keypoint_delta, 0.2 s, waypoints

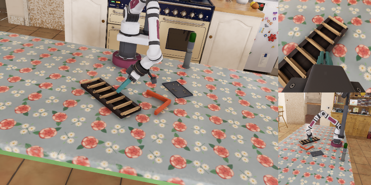R -19 610 1026, -55 83 11, 22 2 98, 6. Camera 644, 6 51 86, 99 -12 0

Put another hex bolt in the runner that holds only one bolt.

R499501500498500495501500506
